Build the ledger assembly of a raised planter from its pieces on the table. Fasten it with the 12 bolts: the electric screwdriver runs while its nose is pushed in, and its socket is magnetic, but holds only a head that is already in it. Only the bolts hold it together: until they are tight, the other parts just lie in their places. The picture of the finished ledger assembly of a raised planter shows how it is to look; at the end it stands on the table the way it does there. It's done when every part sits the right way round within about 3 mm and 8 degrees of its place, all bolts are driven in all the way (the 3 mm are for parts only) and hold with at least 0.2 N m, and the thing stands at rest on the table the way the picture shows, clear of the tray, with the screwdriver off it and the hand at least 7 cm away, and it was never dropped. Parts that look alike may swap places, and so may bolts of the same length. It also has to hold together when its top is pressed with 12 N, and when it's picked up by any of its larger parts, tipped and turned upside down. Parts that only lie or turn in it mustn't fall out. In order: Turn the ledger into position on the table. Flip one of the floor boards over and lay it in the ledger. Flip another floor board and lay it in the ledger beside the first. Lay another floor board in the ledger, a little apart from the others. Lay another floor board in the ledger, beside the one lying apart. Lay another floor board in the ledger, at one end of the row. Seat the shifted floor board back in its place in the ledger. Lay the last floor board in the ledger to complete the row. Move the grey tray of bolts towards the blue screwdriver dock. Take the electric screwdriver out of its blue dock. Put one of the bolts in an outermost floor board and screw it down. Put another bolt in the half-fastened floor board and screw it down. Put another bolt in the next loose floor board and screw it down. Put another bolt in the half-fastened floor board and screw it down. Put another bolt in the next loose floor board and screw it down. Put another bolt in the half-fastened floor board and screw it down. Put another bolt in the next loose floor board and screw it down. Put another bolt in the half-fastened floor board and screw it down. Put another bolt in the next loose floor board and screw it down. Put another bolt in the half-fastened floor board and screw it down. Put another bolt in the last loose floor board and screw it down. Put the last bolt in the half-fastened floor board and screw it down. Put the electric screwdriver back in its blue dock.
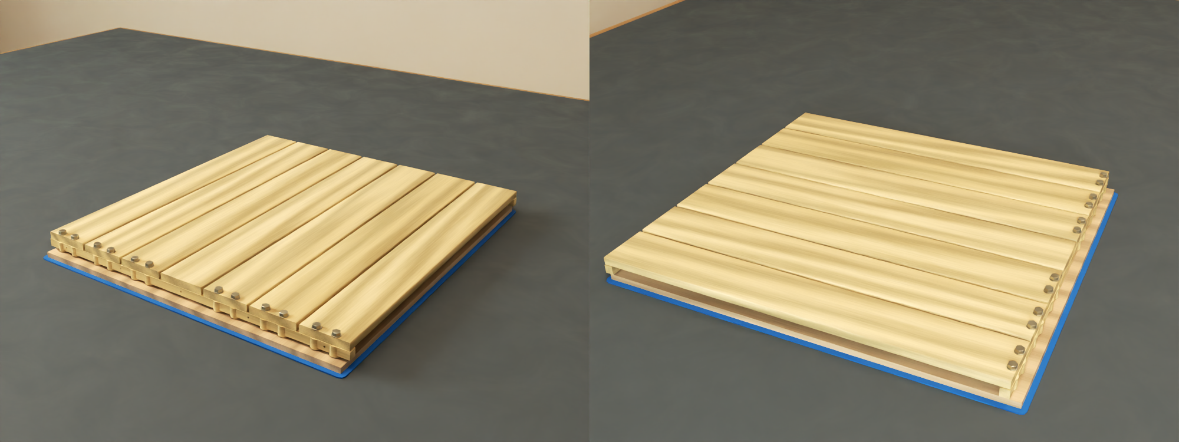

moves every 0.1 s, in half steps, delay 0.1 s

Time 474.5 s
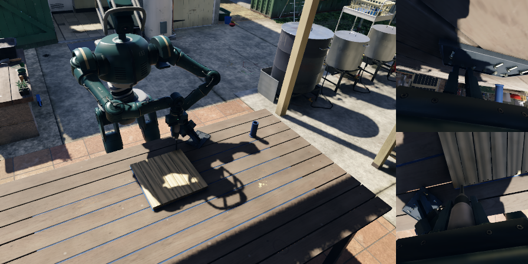C537 R487741557500600499413500450034e417687526 L519771580568565466544500590014e533691630

Re496518505
R499508502 L500502500
R499510502 L501504498
L501504498
R500510500 L501506498
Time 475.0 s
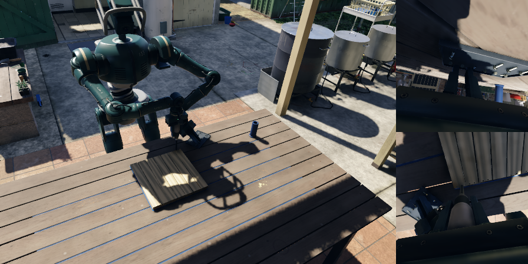C537 R487742557501600499414500450034e417689527 L519771580568565466544500590014e533692630

L500506500
hold
L500500500
hold
hold
